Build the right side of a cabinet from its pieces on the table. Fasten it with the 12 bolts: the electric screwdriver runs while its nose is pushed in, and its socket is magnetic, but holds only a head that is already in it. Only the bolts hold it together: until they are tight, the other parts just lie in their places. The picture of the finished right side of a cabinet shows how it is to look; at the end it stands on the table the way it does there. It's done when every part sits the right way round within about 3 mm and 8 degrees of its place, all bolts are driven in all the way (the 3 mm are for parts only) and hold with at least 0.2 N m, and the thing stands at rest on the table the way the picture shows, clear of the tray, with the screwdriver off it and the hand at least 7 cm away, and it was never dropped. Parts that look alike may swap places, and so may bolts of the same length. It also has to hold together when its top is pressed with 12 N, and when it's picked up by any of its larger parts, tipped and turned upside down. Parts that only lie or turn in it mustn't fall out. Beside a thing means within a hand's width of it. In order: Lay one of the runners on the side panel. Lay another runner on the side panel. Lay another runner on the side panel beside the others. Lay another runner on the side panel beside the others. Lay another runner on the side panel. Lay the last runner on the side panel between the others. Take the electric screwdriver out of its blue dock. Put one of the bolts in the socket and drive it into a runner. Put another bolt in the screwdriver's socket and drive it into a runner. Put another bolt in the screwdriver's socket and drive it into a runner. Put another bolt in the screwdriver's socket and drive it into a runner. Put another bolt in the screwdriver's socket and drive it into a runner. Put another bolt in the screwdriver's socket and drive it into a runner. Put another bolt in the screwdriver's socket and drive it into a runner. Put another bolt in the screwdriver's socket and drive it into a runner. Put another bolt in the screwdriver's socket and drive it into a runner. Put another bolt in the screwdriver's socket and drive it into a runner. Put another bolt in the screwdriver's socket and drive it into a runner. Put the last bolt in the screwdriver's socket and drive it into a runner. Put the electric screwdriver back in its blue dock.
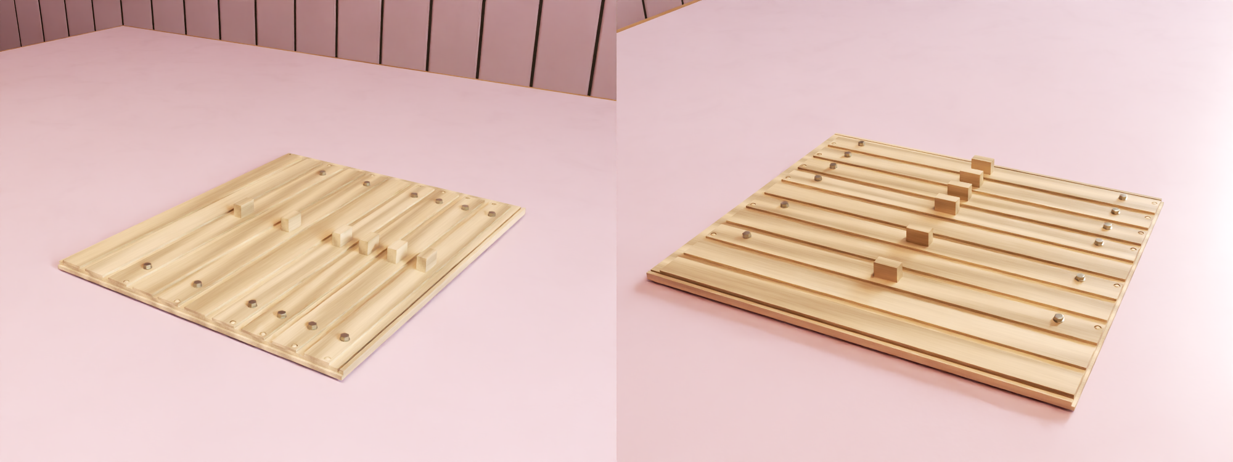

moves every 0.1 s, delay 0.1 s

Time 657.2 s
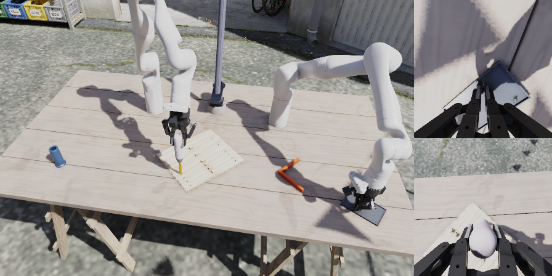C543 R470708463492593465402499521035e437588543 L645753422499600501489499599006e647629487

L500487500
L500485499
L500487500
L499491500
L500493499
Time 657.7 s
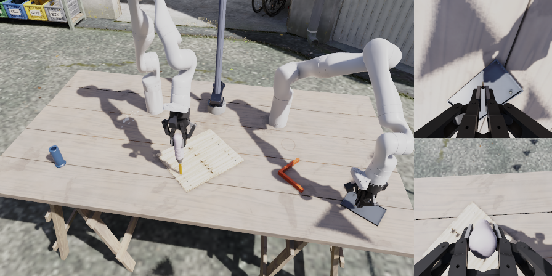C543 R470708463492593465402499521035e437588543 L645747422499600500489499599006e646626489

hold
L500499499
R500506500
hold
hold
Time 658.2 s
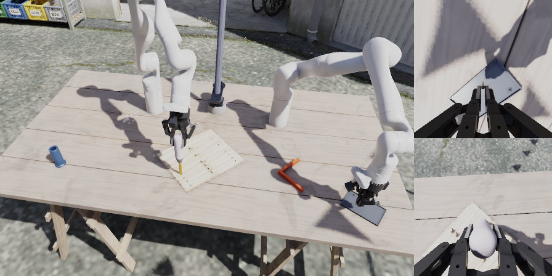C543 R470708463492593465402499521035e437588543 L645746421499600501489499599006e646626489

hold
hold
hold
hold
hold
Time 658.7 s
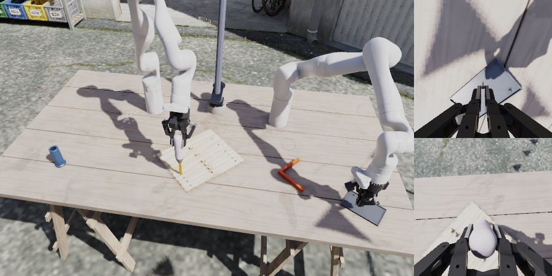C543 R470708463492593465402499521035e437588543 L645746421499600501489499599006e646626489

hold
hold
hold
hold
hold
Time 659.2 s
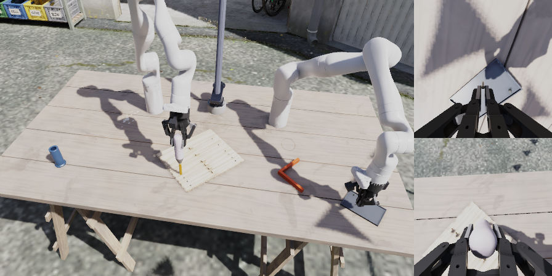C543 R470708463492593465402499521035e437588542 L645746421499600501489499599006e646626489

hold
hold
hold
hold
hold
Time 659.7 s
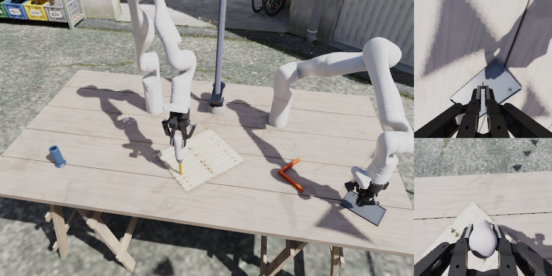C543 R470708463492593465402499521035e437588542 L645746421499600501489499599006e646626489

R500505500499500500500
hold
hold
hold
hold
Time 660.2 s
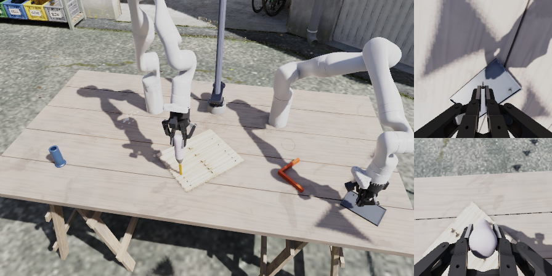C543 R470708463492593465402499521035e437588542 L645746421499600501489499599006e646626489

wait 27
R500502500 L501501501
R500498500 L502501503
R499497500499500499500 L505503506
R496498501499500497500 L507505507
R492499501499500495500 L507508507
